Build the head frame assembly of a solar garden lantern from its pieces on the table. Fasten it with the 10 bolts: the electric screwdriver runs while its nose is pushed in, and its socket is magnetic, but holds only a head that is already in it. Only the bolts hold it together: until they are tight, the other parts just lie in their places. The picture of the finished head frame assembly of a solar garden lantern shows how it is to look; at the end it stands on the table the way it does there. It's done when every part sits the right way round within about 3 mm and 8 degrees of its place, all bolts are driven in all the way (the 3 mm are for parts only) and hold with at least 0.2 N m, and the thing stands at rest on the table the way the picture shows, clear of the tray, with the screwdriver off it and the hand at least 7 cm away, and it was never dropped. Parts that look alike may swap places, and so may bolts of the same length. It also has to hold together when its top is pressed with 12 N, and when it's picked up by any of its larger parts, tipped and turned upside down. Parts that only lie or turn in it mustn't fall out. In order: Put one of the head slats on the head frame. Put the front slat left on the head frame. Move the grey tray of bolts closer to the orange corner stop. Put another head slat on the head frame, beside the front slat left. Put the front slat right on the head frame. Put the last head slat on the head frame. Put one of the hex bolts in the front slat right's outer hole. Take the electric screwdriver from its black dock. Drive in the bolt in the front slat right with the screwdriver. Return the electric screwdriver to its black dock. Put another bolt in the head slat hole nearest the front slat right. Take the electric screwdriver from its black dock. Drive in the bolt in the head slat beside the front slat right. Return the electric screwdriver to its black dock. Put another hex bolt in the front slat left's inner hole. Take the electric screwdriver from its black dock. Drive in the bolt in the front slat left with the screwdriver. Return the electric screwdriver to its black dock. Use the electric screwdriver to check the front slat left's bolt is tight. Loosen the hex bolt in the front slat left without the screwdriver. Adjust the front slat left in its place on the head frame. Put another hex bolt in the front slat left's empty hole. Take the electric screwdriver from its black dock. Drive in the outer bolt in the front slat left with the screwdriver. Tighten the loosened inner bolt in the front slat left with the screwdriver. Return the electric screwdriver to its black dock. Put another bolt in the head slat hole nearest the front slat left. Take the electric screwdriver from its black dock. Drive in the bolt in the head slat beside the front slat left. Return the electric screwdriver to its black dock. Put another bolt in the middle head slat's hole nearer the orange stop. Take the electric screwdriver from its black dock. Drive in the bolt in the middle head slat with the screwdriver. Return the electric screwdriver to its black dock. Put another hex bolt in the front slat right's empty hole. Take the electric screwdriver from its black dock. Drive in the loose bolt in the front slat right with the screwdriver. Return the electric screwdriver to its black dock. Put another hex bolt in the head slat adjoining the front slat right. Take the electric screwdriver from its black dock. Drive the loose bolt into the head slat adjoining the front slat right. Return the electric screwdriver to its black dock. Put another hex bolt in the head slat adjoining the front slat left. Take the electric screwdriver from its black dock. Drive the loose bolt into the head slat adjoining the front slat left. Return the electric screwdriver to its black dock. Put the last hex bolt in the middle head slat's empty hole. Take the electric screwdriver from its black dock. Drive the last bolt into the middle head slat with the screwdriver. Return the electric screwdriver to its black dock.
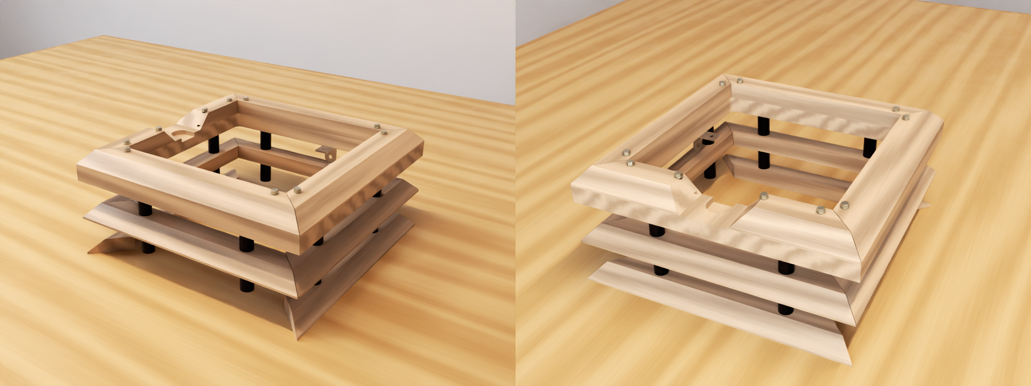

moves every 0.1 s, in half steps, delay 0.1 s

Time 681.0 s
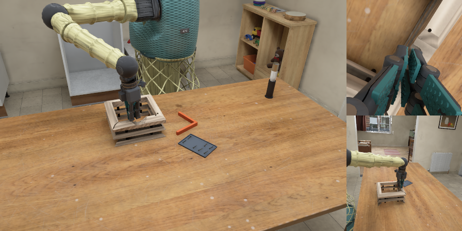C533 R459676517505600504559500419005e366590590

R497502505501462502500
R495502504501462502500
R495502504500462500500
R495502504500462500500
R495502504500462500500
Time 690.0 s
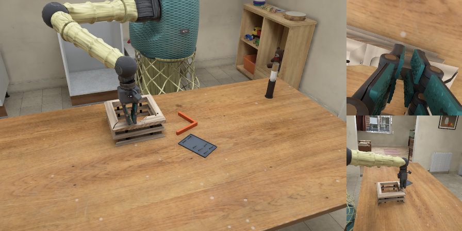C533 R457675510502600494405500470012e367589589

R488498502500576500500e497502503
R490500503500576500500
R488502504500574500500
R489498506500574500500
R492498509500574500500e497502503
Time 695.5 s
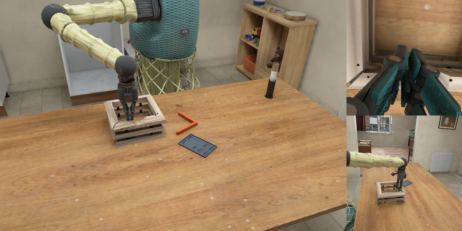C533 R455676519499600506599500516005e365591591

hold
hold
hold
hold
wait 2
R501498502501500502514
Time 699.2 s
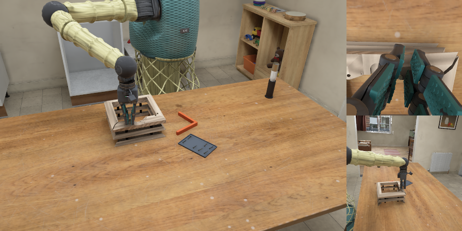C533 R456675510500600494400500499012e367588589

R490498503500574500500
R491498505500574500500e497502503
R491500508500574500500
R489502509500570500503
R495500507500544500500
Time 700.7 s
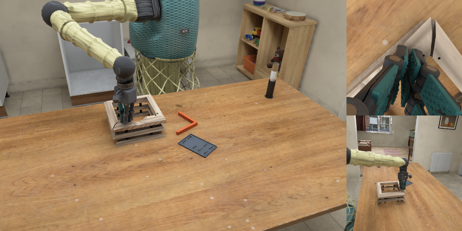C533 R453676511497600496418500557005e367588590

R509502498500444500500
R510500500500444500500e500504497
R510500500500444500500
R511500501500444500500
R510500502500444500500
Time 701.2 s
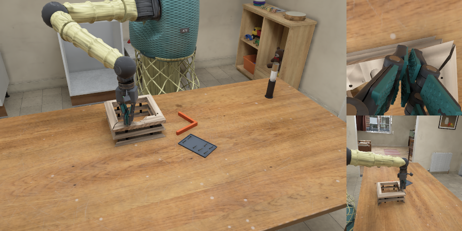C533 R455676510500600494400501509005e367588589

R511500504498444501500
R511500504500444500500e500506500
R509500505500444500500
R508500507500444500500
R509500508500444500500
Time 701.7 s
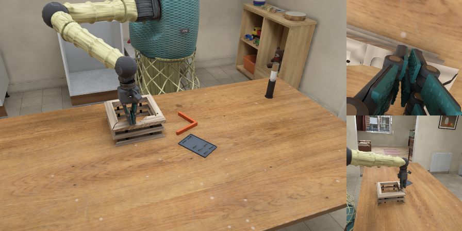C533 R458675510503600495410500457005e367589589

R509500508500446500500
R508500509501446502500
R505500509503444500500e500506500
R505500509502444499500
R503498510500444500500
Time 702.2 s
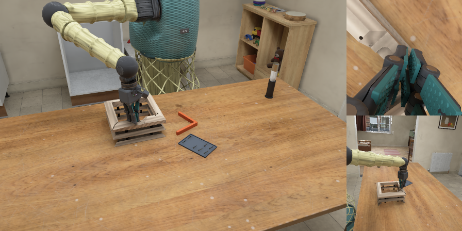C533 R459675512505600497443500418005e368588589

R503500510500444500500
R503500510501444502500
R503500510501446502500
R502498509500446500500e497506500
R500498510502444499500
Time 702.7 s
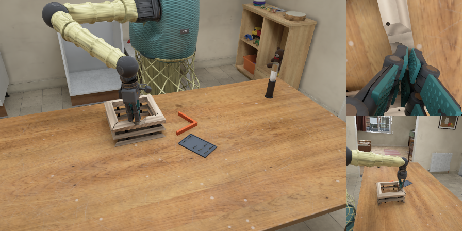C533 R460675514505600500497500400005e367589589

R498498510502444499500
R498498510500444500500
R498498510498444501500
R498500510498444501500e497506503
R495500509500444500500
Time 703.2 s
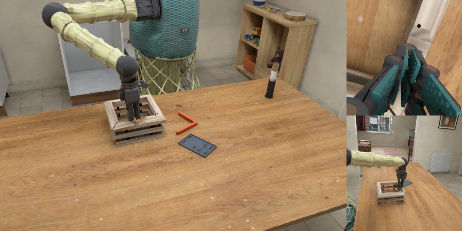C533 R460675516505600503543500410005e367589589

R493498508500446500500
R493498508501446502500
R493500508501444502500
R492500506500444500500
R492500506500444500500e497506503
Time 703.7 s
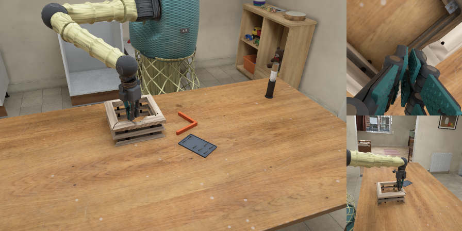C533 R458675518503600505582500443005e366590590

R494500505500444500500
R493500503501444502500
R493500503501444502500
R491500502500444500500
R493500501500448500500
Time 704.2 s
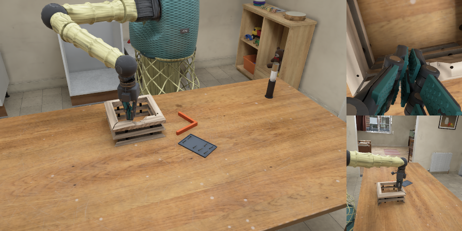C533 R456675519500600506600500492004e366590590

R496500501500468500500
hold
hold
hold
hold
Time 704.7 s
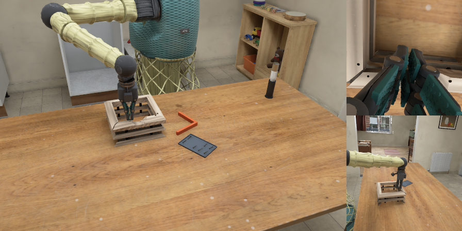C533 R455675519499600506599500516004e365590591

hold
R501500502500500500514
R501500502500500500506
hold
R504498499500518500500e502506499
R508496501500548500500
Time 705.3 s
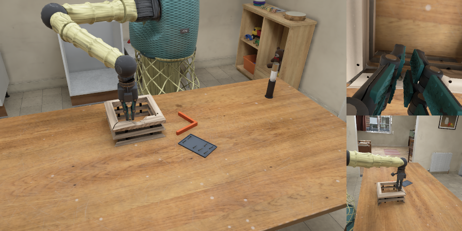C533 R455676519499600506599500516012e365590591

R511496501500570500500
R514496499500574500500
R513498497500574500500
R513498494500576500500e502502496
R511498494500576500500
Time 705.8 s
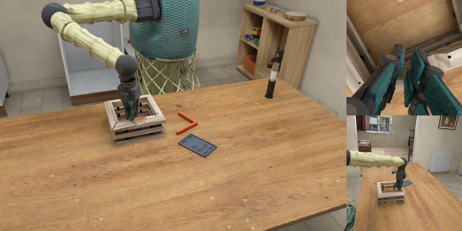C533 R458675518503600505588500453012e366590590

R508500494500574500500
R508500494500574500500
R508498491500574500500
R507500489500576500500e502502499
R504500489500576500500
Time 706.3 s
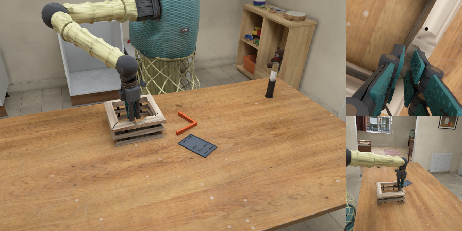C533 R460675517505600503544500410012e367589589

R501498489500574500500
R501496489500574500500
R501498489500574500500e502502499
R498498488498574501500
R495500491498574501500
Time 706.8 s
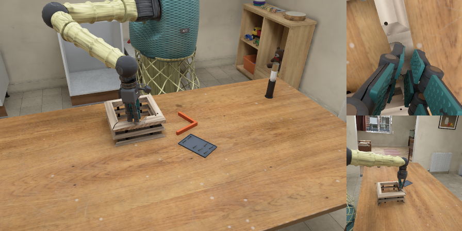C533 R460675513506600499476501403012e367589589

R495498491500576500500
R494500492500576500500
R492500493500574500500e498502501
R492500493500574500500
R492498496500574500500
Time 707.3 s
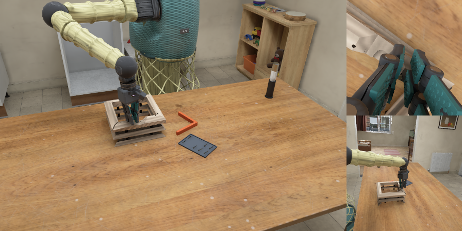C533 R458675511504600496419500441012e367588589

R492498499500574500500
R490498500500576500500e498502501
R490498500500576500500
R488500502500574500500
R490500503500574500500e498502501
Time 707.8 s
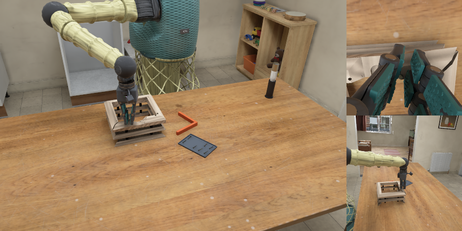C533 R455675510500600494400501508012e367588589

R489498506501574502500
R491498508501574502500
R491498508500574500503
R493498508498556501500e497504503
R498498504498526501495
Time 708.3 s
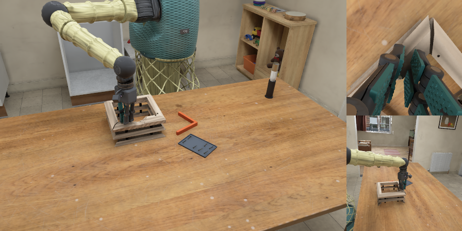C533 R452675511496600496428500569016e367587590

R501502502500506500500
R500500500500500500487
hold
hold
R502498499500484500500
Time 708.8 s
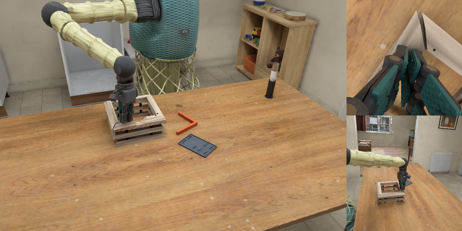C533 R452676512496600496437500577005e366588590

R505498496500462500500
R506498495500448500500
R507498497500444500500
R507498497500444500500
R509498498498444501500e502504496
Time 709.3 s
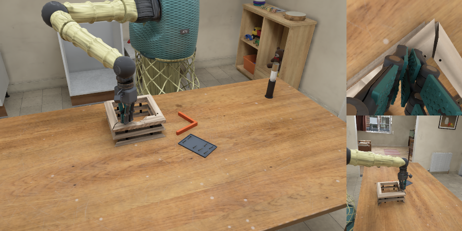C533 R453676511498600495414501552005e367588590

R509498498498444501500
R509500498500444500500
R510500500500444500500
R511500501500444500500
R510500502500444500500e500506500
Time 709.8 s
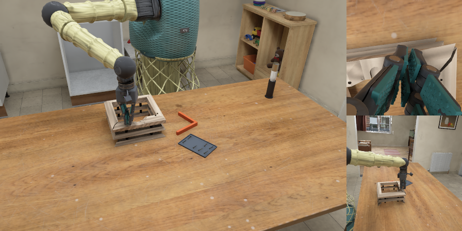C533 R455676510500600494400501502005e367588589

R510500502500444500500
R509498505500444500500
R509498505500444500500
R509498505500444500500
R509498508500444500500
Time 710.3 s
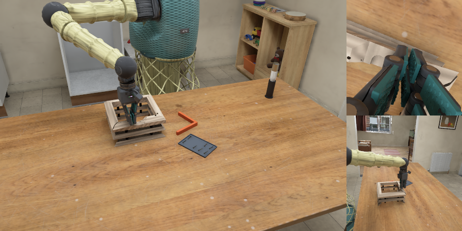C533 R458676510503600495412500452005e367588589

R509498508500444500500e498506501
R508500509500444500500
R508500509500446500500
R506500511500446500500
R506500511502444499500
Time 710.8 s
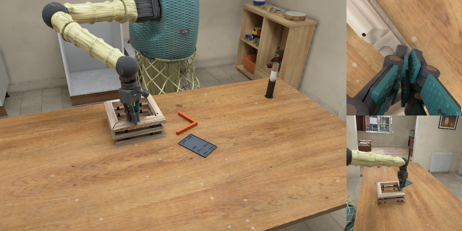C533 R459675512505600497448500414005e367589589

R506500511502444499500
R504500512502446499500e497508500
R503500513500446500500
R500500513500444500500
R499500511502444499500
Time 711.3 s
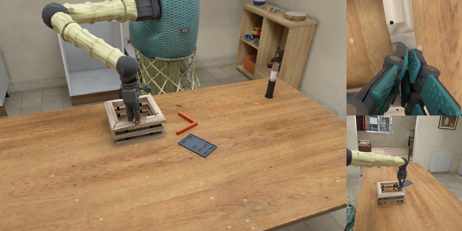C533 R460675514506600500498500400005e367589589

R499498511502446499500
R499498511501446502500
R497498513501444502500e498506501
R496498511502444499500
R496498511502444499500
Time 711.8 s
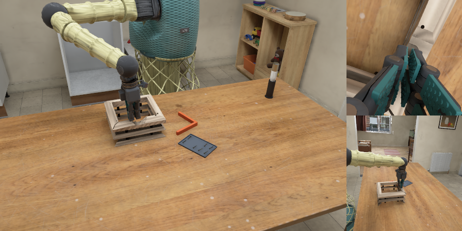C533 R460675517505600503548500412005e367589590

R495498509501444502500
R495498509501446502500
R493498508500446500500
R493498508502444499500
R492498506503444500500e498506501
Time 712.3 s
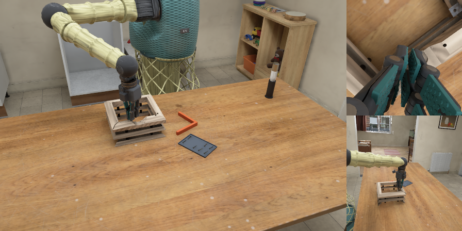C533 R458675518503600505585500448005e366590590

R492498506501444502500
R492498506500444500500
R493498503500444500500
R491498502501446502500
R494498502501460502500
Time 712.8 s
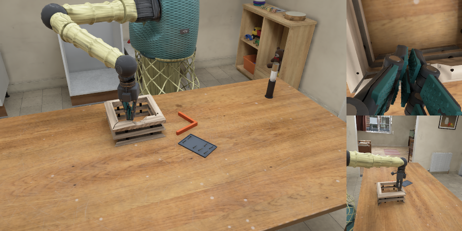C533 R456675519500600505600500503005e365590591

R497498503500482500500
R500498503500496500500
hold
hold
hold
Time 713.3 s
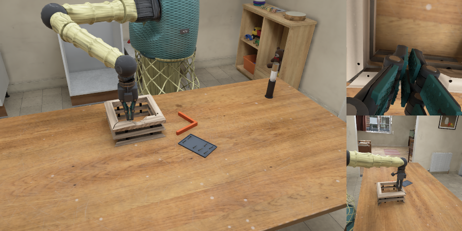C533 R455675519499600505599500517005e365590591

hold
hold
hold
hold
hold
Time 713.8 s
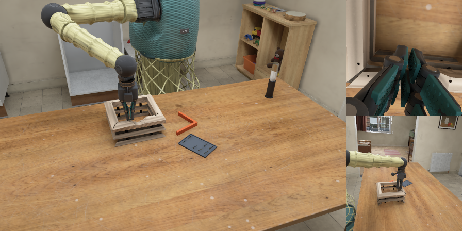C533 R455675519499600505599500517005e365590591

hold
hold
hold
hold
hold
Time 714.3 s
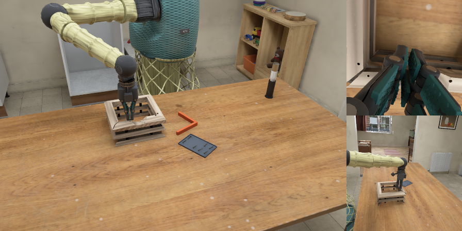C533 R455675519499600505599500517005e365590591

hold
hold
hold
hold
hold
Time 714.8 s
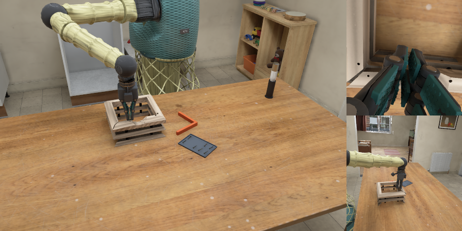C533 R455675519499600505599500517005e365590591

hold
hold
hold
hold
hold
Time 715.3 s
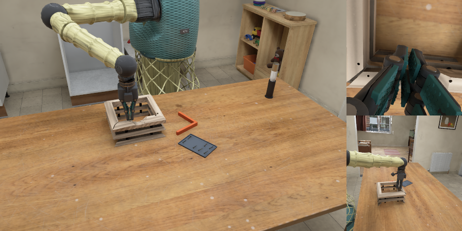C533 R455675519499600505599500517005e365590591

hold
hold
hold
hold
hold
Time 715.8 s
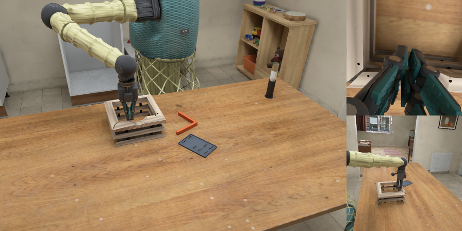C533 R455675519499600505599500517005e365590591

hold
hold
hold
hold
hold
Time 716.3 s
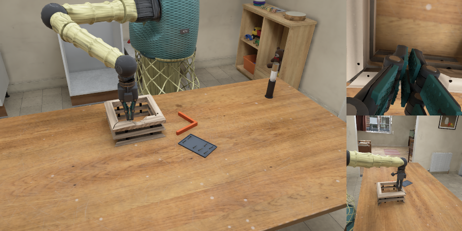C533 R455675519499600505599500517005e365590591

hold
hold
hold
hold
hold
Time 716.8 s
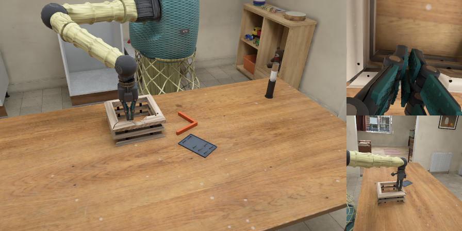C533 R455675519499600505599500517005e365590591

hold
hold
hold
hold
hold
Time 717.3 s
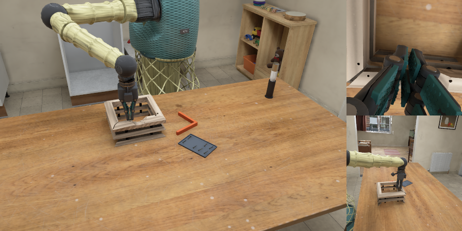C533 R455675519499600505599500517005e365590591

hold
R500498503501500502514
R500498503501500502507
hold
hold
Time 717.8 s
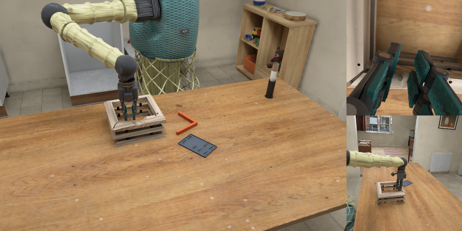C533 R455675519498600506599501517019e365590591

hold
hold
hold
hold
R501496502
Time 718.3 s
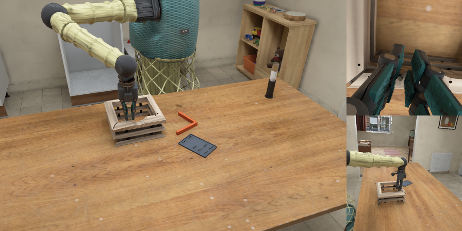C533 R455675519498600506599501517013e366590591

R501488502
R500484500499504498505
R502484499500508497500
R500490497500516497508
R499494493500526497500e497506503
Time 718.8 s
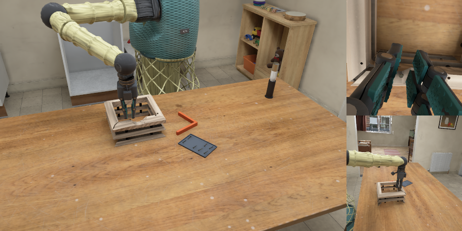C533 R455673519500600506599500514018e365590591

R498498491502538496507
R497498490503548495500
R497498487505556493506
R497498487508562494500
R496498485509564492507
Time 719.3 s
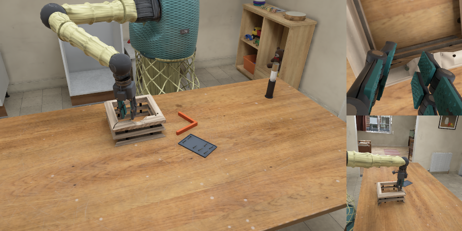C533 R454672516506600507597496476036e364590592

R496498485509564492500e492510506
R496498488511562494504
R496498488509556495500
R497498490509548495504
R499498493510540497500
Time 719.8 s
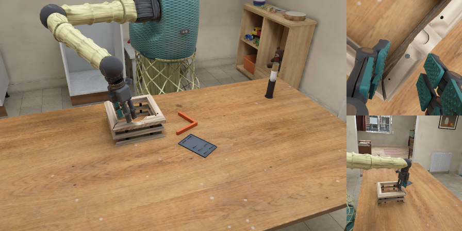C533 R453672512517598510568495427049e362592593

R499498493509534498500
R502498493506526498500
R502498496503520497503
R500498497502512499500
R499498498502506499500
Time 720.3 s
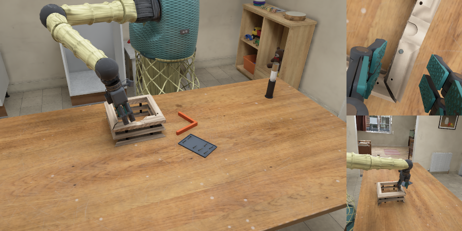C533 R452672510523597511544500410056e362592594

hold
hold
hold
hold
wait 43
R501500502500500500493
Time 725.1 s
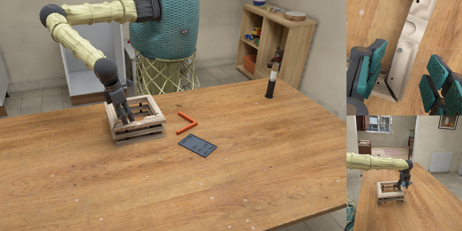C533 R452672510524597511541500409056e362592594

R501506502
R503512500501502502488
R504518499
R504522499500500500500
R502520499
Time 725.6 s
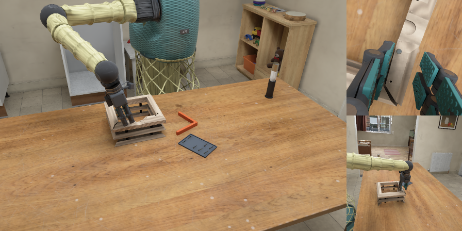C533 R453675510523597511541501409038e363592593

R500514500
R501508502
R501504502
R500500500498500501503
R500500500498500501503
